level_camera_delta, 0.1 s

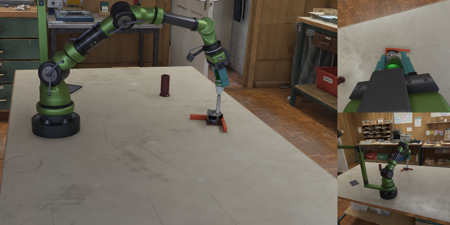R 226 456 1629, 37 93 9, 25 0 -97, 41. Camera 633, 2 34 94, 100 -5 0

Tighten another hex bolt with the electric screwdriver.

R500516500500500500460
